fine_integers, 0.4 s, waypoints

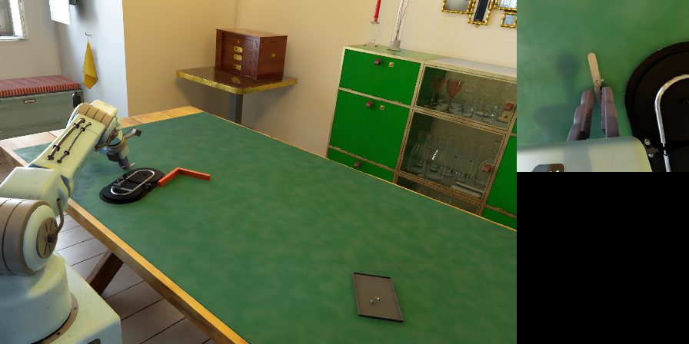R 593 576 19, 39 15 -91, 35 -94 0, 14. Base. Camera -91 -642 640, 69 59 -42, 68 -73 8
59322,57587,1898,-29493,-5397,-6482,1414,0,0,0

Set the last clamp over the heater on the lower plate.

59313,57594,1894,-29490,-5401,-6483,584,0,17,0
